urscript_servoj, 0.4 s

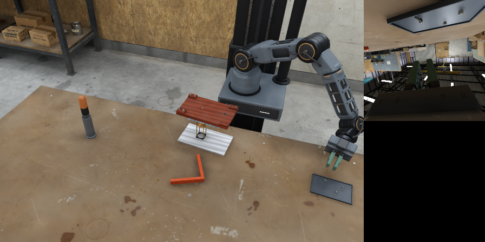R joints -62 55 87 -81 65 -46, 462 401 96, 86 -28 -42, 29 96 -5, 14. Torso joints 460. Base. Camera 1387 123 979, -72 -24 -65, -32 95 0
servoj([-1.0839, 0.9526, 1.5176, -1.4158, 1.1338, -0.8014])
rq_move(217)
set_torso([0.460])
set_base([0.000, 0.000, 0.0000])

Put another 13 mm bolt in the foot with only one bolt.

servoj([-1.0819, 1.0622, 1.3924, -1.5549, 0.9617, -0.7984])
set_base([0.000, 0.000, -0.0001])
